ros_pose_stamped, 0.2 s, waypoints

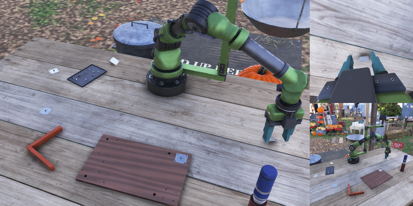R 203 443 804, 0 0 -100, 43 -90 0, 54. Camera 966 331 1502, -72 -29 -64, -36 93 -1
pose: {position: {x: 0.2028, y: 0.4432, z: 0.8041}, orientation: {x: -0.975, y: -0.222, z: 0.000, w: 0.000}}
gripper: {position: 0.0537}

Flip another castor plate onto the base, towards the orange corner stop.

pose: {position: {x: 0.2032, y: 0.4417, z: 0.7904}, orientation: {x: -0.975, y: -0.222, z: 0.000, w: 0.000}}
